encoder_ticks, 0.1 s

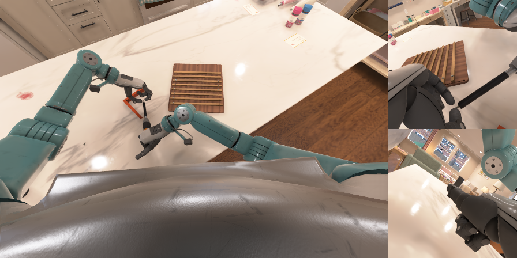R joints 31 2 -58 89 71 -61 -52, 274 172 30, -23 38 -90, -18 89 42, 0, tips 65 95 79, 22 38 59, 5 36 57. L joints 48 32 -34 69 88 -87 -53, 486 199 50, -32 -14 -94, -26 96 -6, 2, tips 18 -34 106, 18 -60 108, 6 -44 73. Torso joints 280. Base. Head -4 68. Camera 136 -4 549, 37 -3 -93, -7 -100 0
2396,2067,1387,3056,2856,1358,1462,0,65,95,79,22,38,59,5,36,57,2597,2408,1657,2835,3051,1059,1442,2,18,-34,106,18,-60,108,6,-44,73,280,0,0,2048,2004,2821

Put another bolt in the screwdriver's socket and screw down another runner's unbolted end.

2396,2068,1386,3059,2853,1359,1463,0,63,96,79,23,40,59,5,39,55,2596,2408,1657,2836,3051,1059,1442,2,17,-34,106,18,-60,108,6,-44,74,280,0,0,2048,2004,2821
